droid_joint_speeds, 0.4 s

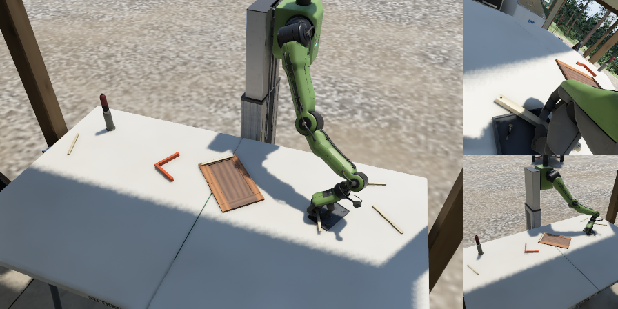R joints 24 31 41 -102 138, 337 -523 3, -9 -5 -99, -94 -34 10, 1, tips 18 35 106, 19 56 108, 7 45 65, -10 42 57. Torso joints 774. Base. Camera 461 -1585 1197, -32 69 -65, 91 42 -1

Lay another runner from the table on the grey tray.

[-0.01, 0.00, 0.02, -0.01, 0.00, 0.96, -0.002, -0.016, 0.002, -0.001, 0.015, 0.003, 0.000, 0.000, 0.000, 0.000, 0.000, 0.000, 0.000, 0.000, 0.000, 0.000]
